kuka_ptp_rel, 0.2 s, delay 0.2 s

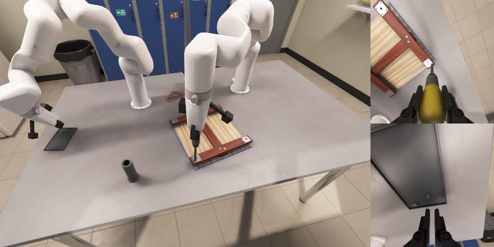R joints -32 24 -34 119 -2 56 -38, 206 -745 59, -35 14 -93, -43 -90 2, 8. L joints 42 45 -2 52 2 82 103, 561 -116 229, 1 -1 -100, 89 -46 1, 34. Camera 940 -231 658, -69 14 -71, 22 98 -2

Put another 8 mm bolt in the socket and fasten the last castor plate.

R: PTP_REL {A1 -0.14, A2 -4.21, A3 -1.48, A4 4.73, A5 2.44, A6 -3.43, A7 4.66}
R: GRIP(9.0)
L: PTP_REL {A1 -0.03, A2 0.04, A3 0.00, A4 0.03, A5 0.00, A6 -0.07, A7 -0.04}
L: GRIP(0.0)
